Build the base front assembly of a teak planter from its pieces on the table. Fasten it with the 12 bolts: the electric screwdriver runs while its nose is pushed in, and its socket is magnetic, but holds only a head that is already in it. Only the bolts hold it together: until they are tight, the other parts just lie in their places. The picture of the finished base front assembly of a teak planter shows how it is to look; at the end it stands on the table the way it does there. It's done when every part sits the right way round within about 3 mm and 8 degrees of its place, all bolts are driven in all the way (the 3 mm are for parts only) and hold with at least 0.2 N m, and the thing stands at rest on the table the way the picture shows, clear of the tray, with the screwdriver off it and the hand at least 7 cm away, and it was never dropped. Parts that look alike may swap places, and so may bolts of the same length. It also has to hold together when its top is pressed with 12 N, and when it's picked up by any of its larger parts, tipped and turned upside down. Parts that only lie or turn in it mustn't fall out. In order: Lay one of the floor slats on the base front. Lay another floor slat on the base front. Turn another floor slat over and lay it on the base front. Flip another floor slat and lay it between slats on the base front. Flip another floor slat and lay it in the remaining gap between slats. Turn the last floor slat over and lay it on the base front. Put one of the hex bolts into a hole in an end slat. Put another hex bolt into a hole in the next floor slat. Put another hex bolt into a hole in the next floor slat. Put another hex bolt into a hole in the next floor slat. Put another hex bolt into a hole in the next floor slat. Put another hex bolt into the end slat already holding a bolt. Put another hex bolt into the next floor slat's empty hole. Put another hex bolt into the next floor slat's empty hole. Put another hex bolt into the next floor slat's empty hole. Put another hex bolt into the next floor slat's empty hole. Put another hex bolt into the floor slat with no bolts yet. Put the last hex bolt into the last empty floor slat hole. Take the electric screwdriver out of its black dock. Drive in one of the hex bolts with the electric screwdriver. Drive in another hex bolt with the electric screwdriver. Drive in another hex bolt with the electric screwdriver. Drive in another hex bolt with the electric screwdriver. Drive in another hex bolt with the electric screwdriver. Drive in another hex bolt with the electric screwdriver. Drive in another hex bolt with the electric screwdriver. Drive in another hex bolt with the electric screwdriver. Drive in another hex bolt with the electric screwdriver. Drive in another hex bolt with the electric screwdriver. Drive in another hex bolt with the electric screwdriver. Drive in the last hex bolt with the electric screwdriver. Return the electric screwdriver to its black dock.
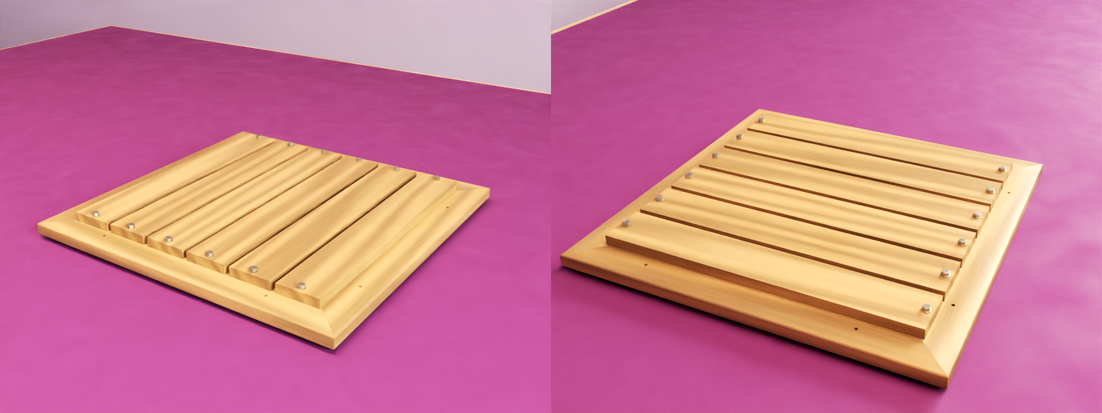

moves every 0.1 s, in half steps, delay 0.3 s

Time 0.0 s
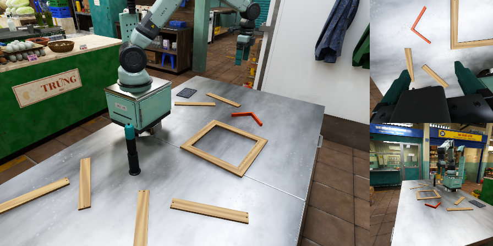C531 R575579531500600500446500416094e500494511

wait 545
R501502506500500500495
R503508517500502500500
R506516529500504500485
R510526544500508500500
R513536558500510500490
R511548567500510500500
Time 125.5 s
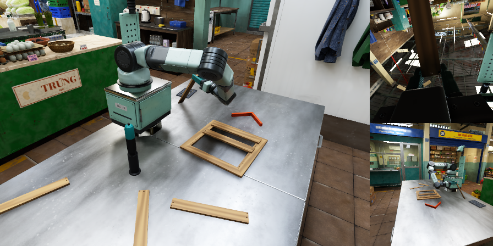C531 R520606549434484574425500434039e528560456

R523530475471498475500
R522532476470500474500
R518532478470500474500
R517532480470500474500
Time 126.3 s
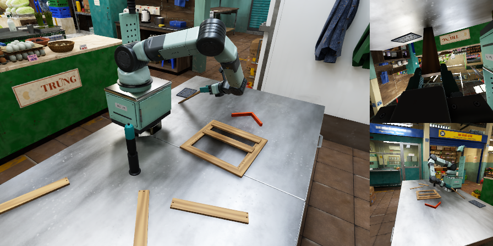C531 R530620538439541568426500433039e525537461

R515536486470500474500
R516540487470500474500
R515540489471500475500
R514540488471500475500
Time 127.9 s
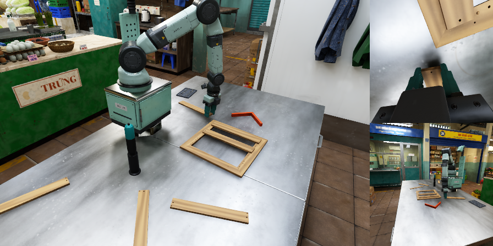C531 R540657528497600504426501433039e523519513

hold
hold
hold
hold
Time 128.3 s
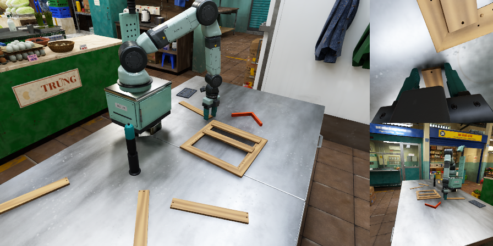C531 R541660528500600500426501433054e522522520

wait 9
R495500507500500500503
R487498515
R479498522500500500495
R475498529
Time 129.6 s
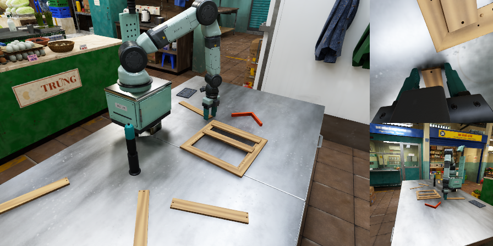C531 R541660528501600500426500433054e522522521

R478500528500500500491
R481500523
R487500515
hold
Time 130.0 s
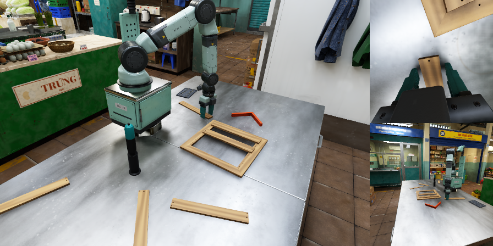C531 R536659533501600500426500433049e520521525

hold
R500500500500502500460
R500500500500502500460
R500500500500500500490
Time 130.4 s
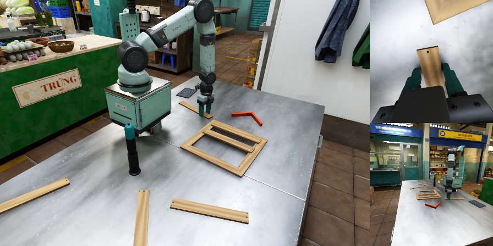C531 R534659536501600500426500433048e518521529

R500500500500500500490
R500500500500500500490
hold
hold
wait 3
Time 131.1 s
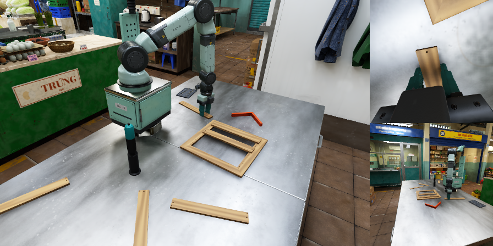C531 R534659536500600500426500433038e518521529

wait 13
R500498500
R500484500
R500466497
R501446488500498500500
R503434475500496500500
R511444446499496502500
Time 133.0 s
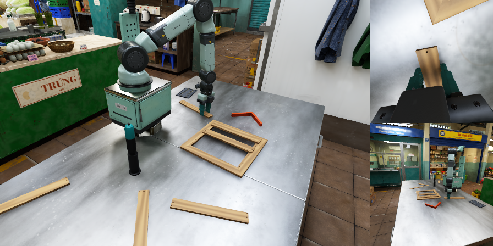C531 R534657536501600500426500433038e518520529

R520458416499496502500
R524474404500496500500
R523484406500496500500
R525490403500494500500
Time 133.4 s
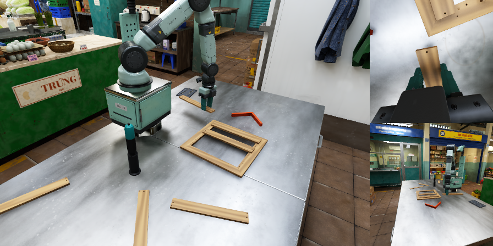C531 R536645527500600500427500431038e513509521

R526496401500494500500e509502408
R526498398500494500500
R526498398500496500500
R526496401500496500500
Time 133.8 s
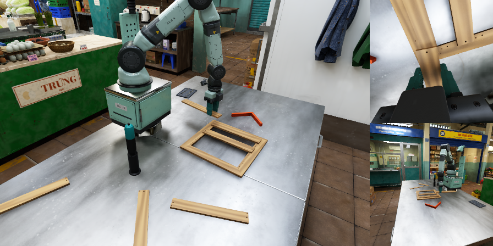C531 R541641505501600500430500428038e514506503

R529492400500494500500
R527494404500494500500
R523498401500496500500
R523502399500496500500
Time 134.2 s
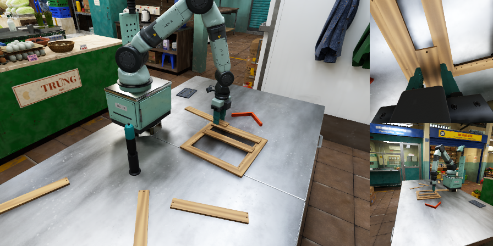C531 R546641485500600500433500426038e515507483

R523506401500494500500
R526510398500494500500
R526516405500496500500
R520522416498496499500
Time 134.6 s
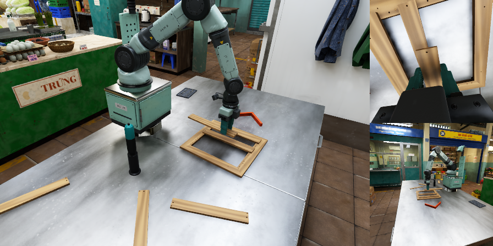C531 R553640461500600500436500423038e513510467

R515524437498496499500
R509524463
R506524482500498500500
R503514495
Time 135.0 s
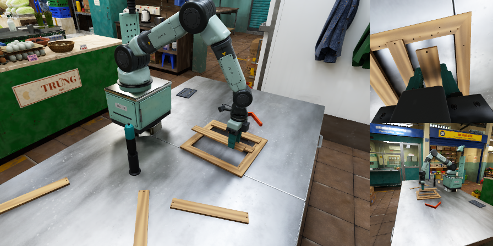C531 R557644442500600500439500421038e512518454

hold
hold
hold
hold
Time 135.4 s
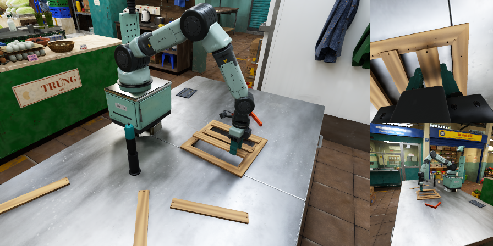C531 R559648438500600500440500420038e513523450

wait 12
R500502500
R500510500
R500520497500502500500
R500524497
R501524498
R501520498
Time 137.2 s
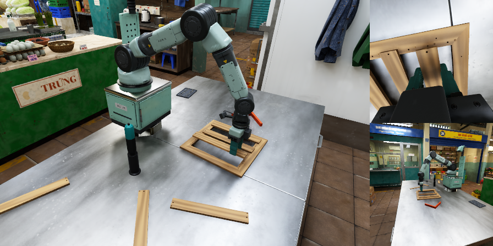C531 R559649438500600500440500420038e513524450

R501514498
hold
hold
hold
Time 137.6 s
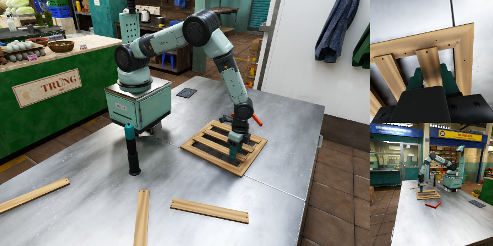C531 R559654437500600500440500420038e515528449

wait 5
R502502501
hold
hold
hold
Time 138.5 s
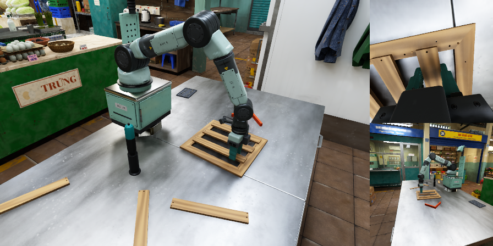C531 R559655437501600500440500420038e515528449

hold
hold
hold
R500500500500500500514
R500500500500500500508
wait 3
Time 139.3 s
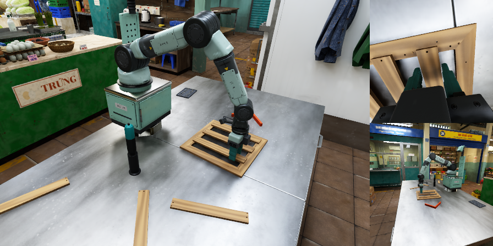C531 R559655438500600500440500420050e515529449

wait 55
R500498500
R500494500
R500484500
R501474498
R493464490500496500504
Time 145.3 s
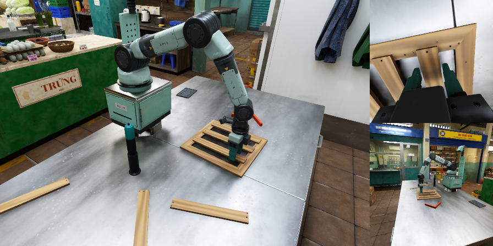C531 R559655437500600500440500420046e515529449

R475456477500492500500
R455456460500490500508
R437466448500490500500
R425476437500488500504
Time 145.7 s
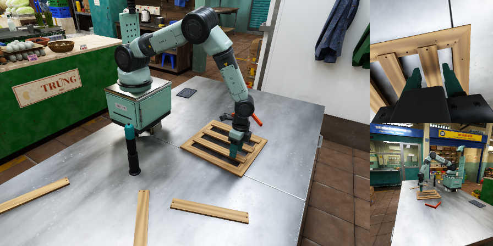C531 R558650437500600500441500420050e513525449

R423484433502486501500
R422490430502486501500
R427494434500488500500
R427498434500488500500
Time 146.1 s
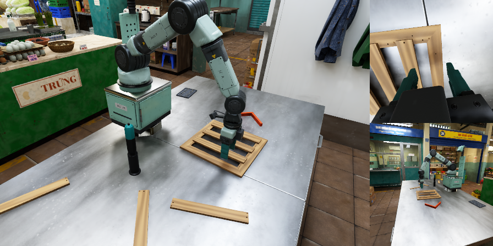C531 R548643428501600500446500416062e502517443

R426498435500486500500
R423498436500486500500e436502459
R420498433499488502500
R420500429499488502500
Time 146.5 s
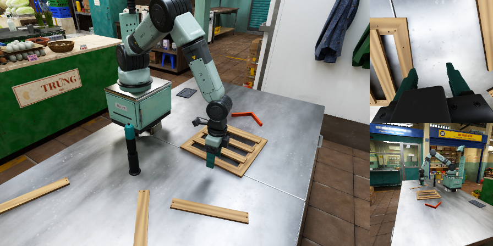C531 R529640411501600501456501410062e489515433

R423498428500486500500
R428502429500486500500
R430510433500488500500
R437520443500490500500
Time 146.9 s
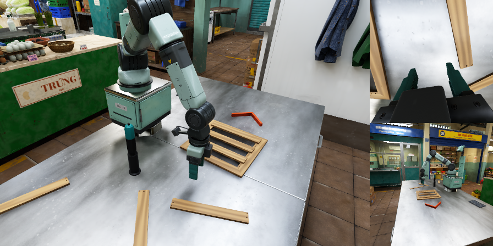C531 R512640396500600500466500406062e475515425

R451530458500490500500
R468536472
R488534489500496500500
R498524499e500520490
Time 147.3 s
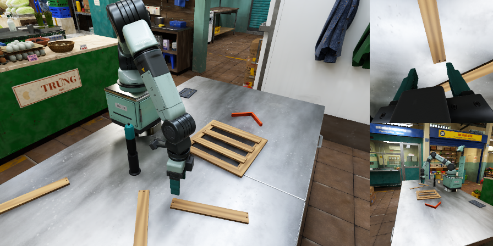C531 R497642382500600501475501403062e462520418

R500510500
hold
hold
R500500500
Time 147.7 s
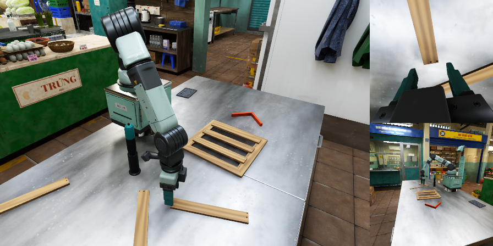C531 R493649378501600501479501402062e459526414

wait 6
R500500500500500500497
R500506500499500502507
R499514502499500502505
R499522502498500499505
R500530503
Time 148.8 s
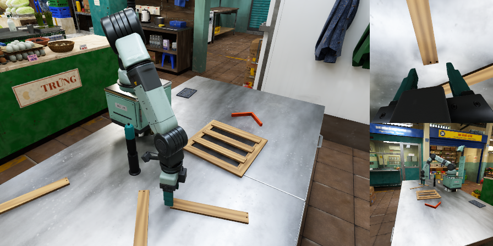C531 R493650378500600501478501402062e459526414

R502534501500500500500
R501530498
R501524498
R500518500
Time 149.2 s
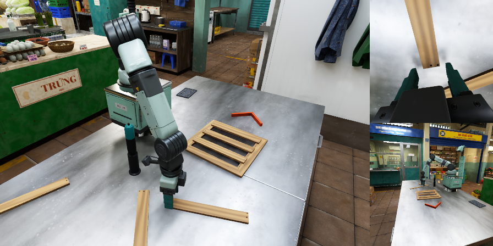C531 R493655379500600500479500402058e461529413

hold
R500504500
R500500500500500500495
hold
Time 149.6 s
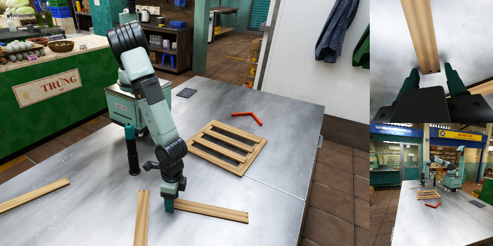C531 R493660378500600500478500402055e462533411

hold
R500500500500500500495
hold
R500500500500500500495
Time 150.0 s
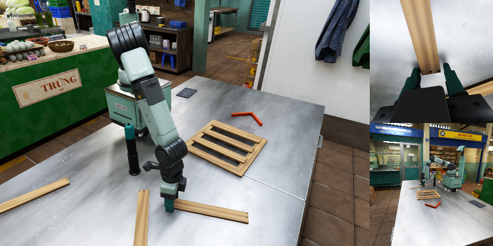C531 R493660378500600500478500402050e462533411

hold
R500500500500500500495
hold
R500500500500500500495
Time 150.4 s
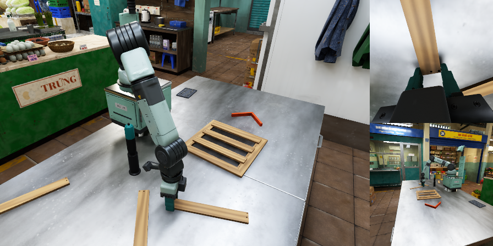C531 R493660378500600500478500402040e462533411

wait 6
R500498500
R500486500500500503500
R500468500
R501446498501498506500
R503430495502496511500
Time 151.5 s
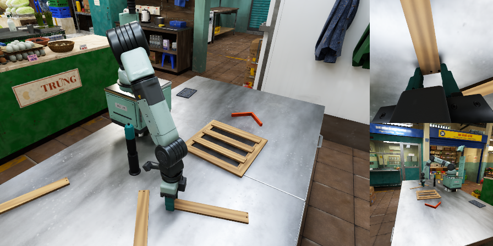C531 R493660378500600500478500402039e462533411

R504422491503488520500
R502418487506482526500
R504416483505480528500
R504418481504478530500e531482519
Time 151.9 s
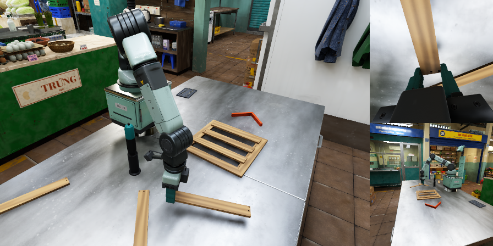C531 R493647377493600501481500402039e463526415

R503426482501478530500
R503430485499478529500
R502438487499478529500
R506442485496476529500
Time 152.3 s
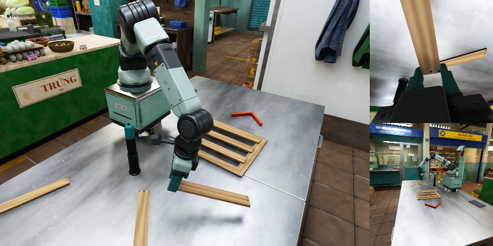C531 R494631374474597502495500400039e469520420

R506448485495476528500
R504450483495476528500
R503454482495476528500
R504456481493476527500
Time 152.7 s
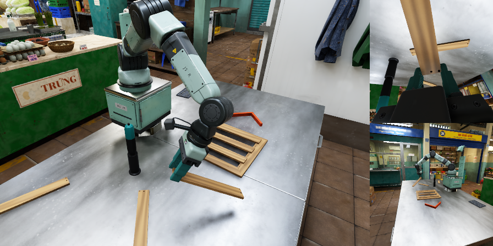C531 R495615371451587492515500401039e478518424

R506458482491476526500
R507460483489476526500
R506464482487476525500
R506466482487474525500
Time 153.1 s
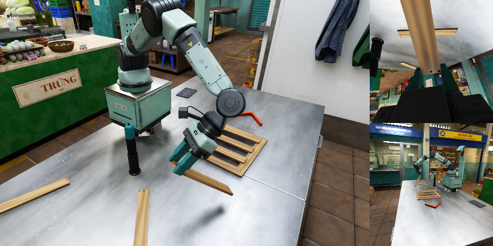C531 R496605367437575478533500406039e485517428

R507468483488474524500e516494516
R506468485485476524500
R506472485484476523500
R506476482485474521500
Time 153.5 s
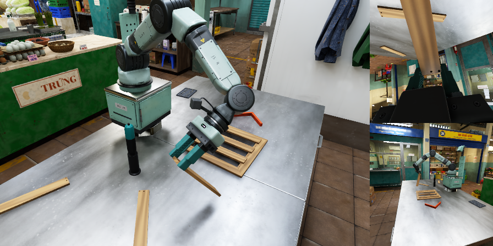C531 R497597363430559459550500414039e491516433

R506478482483474520500
R508480486482474519500
R508484486480474518500
R506488485480476518500
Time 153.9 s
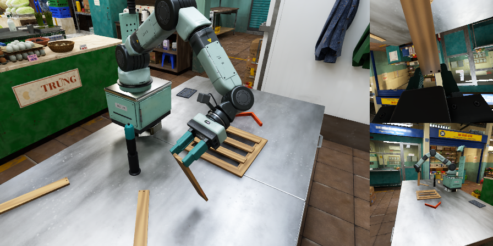C531 R498591359431541440566500425039e494515437

R504490483480474518500
R504492483480474515500
R508496486478474514500
R506498487478474514500e512518496
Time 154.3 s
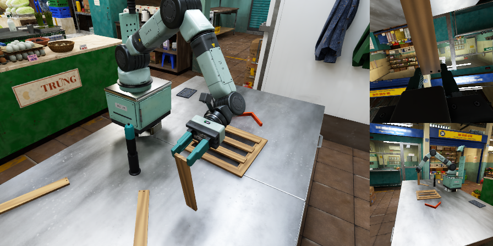C531 R500588356440521423579500439039e498514441

R507502493476476513500
R508506499475476511500
R514518518473480510500
R521528537473486510500
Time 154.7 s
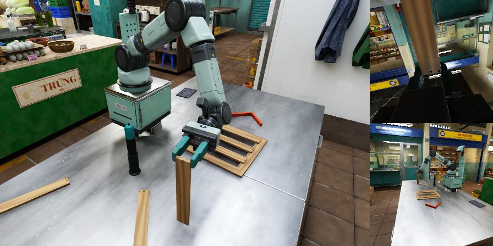C531 R501587353456502410590500456039e501517441

R526538560479492509500
R528542578484498506500
R530546590e539542525
R528546591500500500500
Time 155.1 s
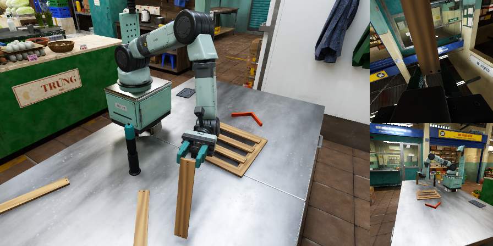C531 R504591357468483407595500468039e508527441

R526548587512500496500
R520552578526502491500
R519550567535502488500
R514544549538502488505e487462505
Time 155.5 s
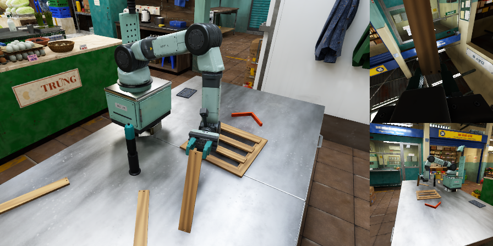C531 R511601378471475408595500470039e517536447

R511538537538502488500
R508536533540500489500
R508534530540500489500
R508532527538502488500
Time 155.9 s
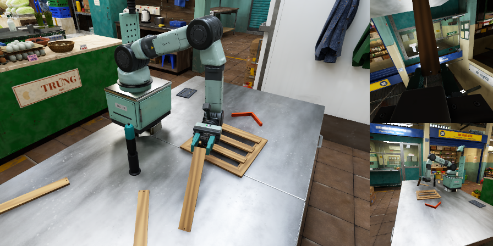C531 R515610391469500405595500469039e518531452

R509530526537502489500
R510530524535500488500
R511534523538500488500
R511536520538500488500e464478475
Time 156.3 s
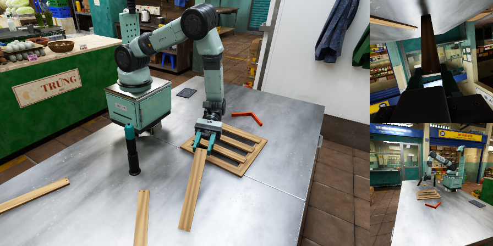C531 R517617398470529409595500469039e513523451

R508538520536500487500
R506536519536500487500
R504536518538500488500
R503536520537500489500
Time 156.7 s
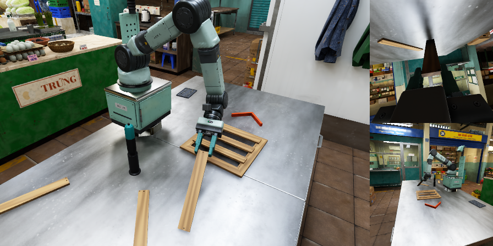C531 R519625403474554420595500469038e507517448

R503536517535500488500
R502536514535500488500
R505540513536500487500
R505544513538500488500
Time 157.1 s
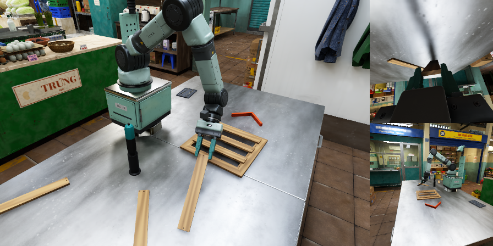C531 R520632407479576438595501469039e499514442

R506544512538500488500e459524451
R505546511536500487500
R504548512535500488500
R501552513535500488500
